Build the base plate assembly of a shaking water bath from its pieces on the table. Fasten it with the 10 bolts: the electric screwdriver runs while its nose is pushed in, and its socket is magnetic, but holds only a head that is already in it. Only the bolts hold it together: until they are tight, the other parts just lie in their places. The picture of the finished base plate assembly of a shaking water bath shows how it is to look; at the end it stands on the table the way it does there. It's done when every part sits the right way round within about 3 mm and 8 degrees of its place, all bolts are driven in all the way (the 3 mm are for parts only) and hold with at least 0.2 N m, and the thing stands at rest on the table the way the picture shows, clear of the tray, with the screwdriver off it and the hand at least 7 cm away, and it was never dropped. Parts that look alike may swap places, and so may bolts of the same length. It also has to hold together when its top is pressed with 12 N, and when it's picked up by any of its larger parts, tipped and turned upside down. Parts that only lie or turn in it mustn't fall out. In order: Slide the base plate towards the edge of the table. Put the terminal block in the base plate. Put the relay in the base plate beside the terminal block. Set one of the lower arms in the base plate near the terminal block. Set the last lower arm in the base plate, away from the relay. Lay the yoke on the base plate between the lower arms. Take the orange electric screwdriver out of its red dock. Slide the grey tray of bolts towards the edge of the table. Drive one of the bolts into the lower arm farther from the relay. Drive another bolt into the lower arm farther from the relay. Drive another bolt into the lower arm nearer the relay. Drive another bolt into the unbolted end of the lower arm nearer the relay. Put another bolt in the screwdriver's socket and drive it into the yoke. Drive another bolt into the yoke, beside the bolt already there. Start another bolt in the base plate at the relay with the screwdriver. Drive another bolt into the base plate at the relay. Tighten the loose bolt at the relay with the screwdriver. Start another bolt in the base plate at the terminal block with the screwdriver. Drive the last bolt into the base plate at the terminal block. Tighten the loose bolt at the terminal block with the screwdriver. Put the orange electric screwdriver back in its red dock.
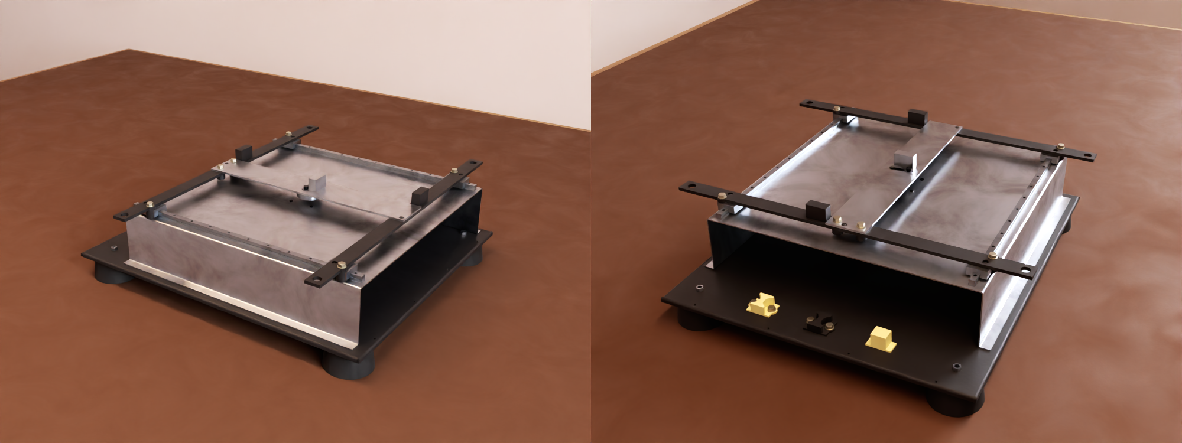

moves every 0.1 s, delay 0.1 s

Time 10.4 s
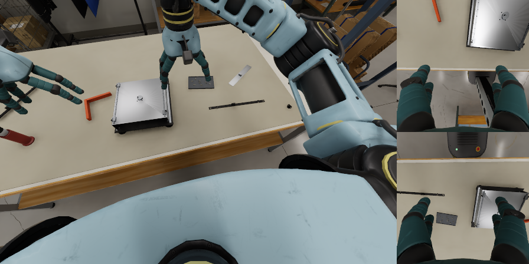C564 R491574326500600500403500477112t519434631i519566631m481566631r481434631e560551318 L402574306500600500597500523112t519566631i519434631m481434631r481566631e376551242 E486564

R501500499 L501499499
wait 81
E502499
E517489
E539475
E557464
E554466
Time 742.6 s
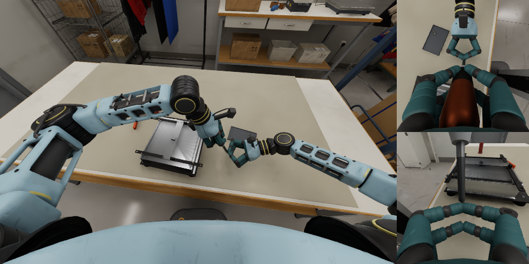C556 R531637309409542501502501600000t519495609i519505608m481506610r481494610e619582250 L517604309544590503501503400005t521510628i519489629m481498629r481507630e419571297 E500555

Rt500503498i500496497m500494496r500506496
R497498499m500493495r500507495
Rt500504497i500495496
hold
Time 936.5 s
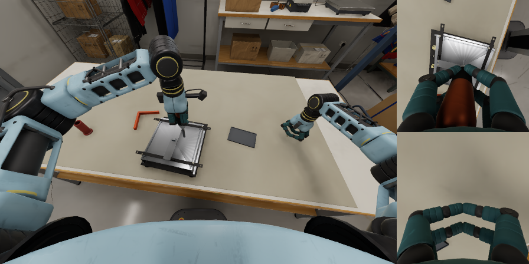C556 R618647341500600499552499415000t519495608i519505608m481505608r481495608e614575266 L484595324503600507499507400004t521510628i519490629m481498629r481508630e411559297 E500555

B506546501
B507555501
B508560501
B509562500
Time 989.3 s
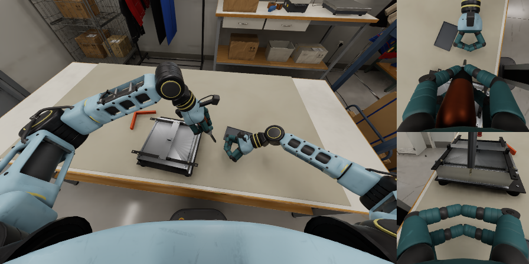C556 R529643317419559501501500600000t519493604i519504602m481506604r481495604e614589255 L505601322541591506501506400003t521510628i519490629m481498628r481508630e413572295 E500555

R520493500500499469500 L467494543501500511500
R521489501501499470500m500503502 L466496545501500511500
R524482501501499471500 L464495547501500512500
R527475501501498474500 L463494548500500512500
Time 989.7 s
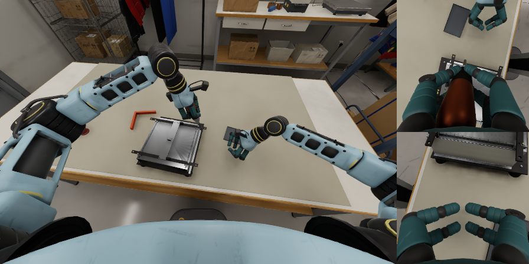C556 R539640318449586501500500600007t519488609i519511609m481512609r481488609e616580260 L492599340528596506500506400003t521510628i519490629m481498628r481508630e414565296 E500555

R530469501500497478500 L464494548501500513500
R533463502500495482500 L466496547501499513500
R536456502500494484500 L467498545501499512500
R538453503500494486500 L470502542501500511500
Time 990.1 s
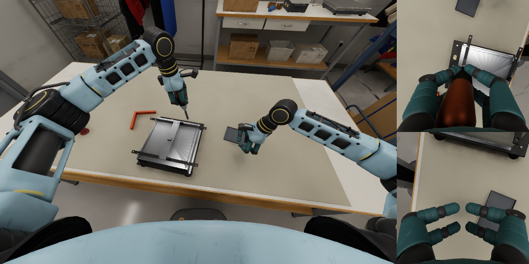C556 R551628318470596500496499600008t519488609i519512609m481512609r481488609e618573261 L480598357514599505500506400003t521510628i519490629m481498628r481508630e420560299 E500555

R537453502500494486500e505478502 L472507537502500510500
R538454503500494486500 L478516529502500508500
R539454505501494486500 L484526519
R537457505501494487500 L491534510501500503500
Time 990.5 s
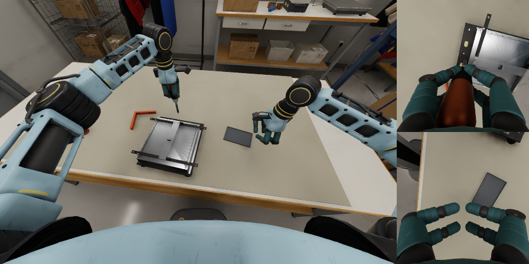C556 R563614320484599500491499600008t519488609i519512609m481512609r481488609e620567261 L472602367505600506499506400003t521510628i519490629m481498628r481508630e426558301 E500555

R531462503501495488500 L495537504
R523471500500496491500 L499534500e503512499
R515478499500497493500 L500527498
R509486498 L500518497
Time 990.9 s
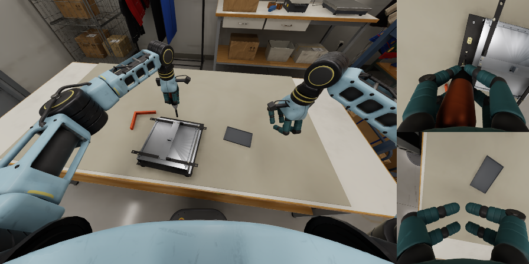C556 R574602321497600501485499599008t519488609i519512609m481512609r481488609e620563261 L471615369503600506499506400003t521510628i519490629m481498628r481508630e428563301 E500555

L499510498
L499505499
hold
R499499499
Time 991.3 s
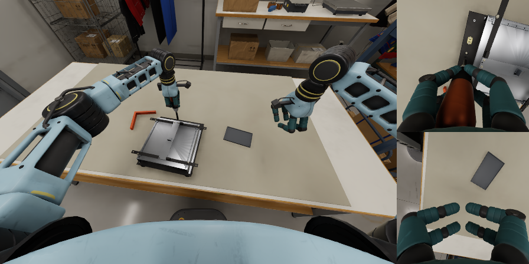C556 R576600321500600500484500599008t519488609i519512609m481512609r481488609e621562261 L471619369503600506499506400003t521510628i519490629m481498628r481508630e428564301 E500555

hold
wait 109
L500500498
L502501499501500501500
L503504499
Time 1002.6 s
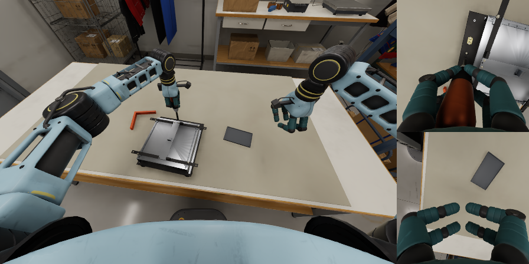C556 R576600321500600500484500599008t519488609i519512609m481512609r481488609e620562261 L471620369503600507499507400003t521510628i519490629m481498628r481508630e428565301 E500555

L504505499
L503506499
L502504498
L500503498
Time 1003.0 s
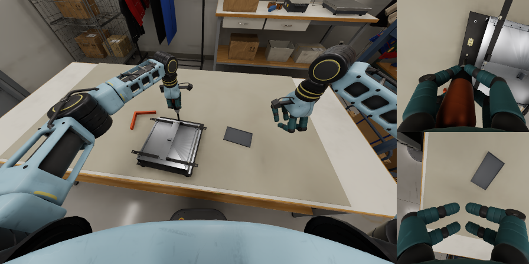C556 R576600321500600500484500599008t519488609i519512609m481512609r481488609e620562261 L473622370502600507499507400003t521510628i519490629m481498628r481508630e430565301 E500555

L500501498
hold
hold
hold
hold
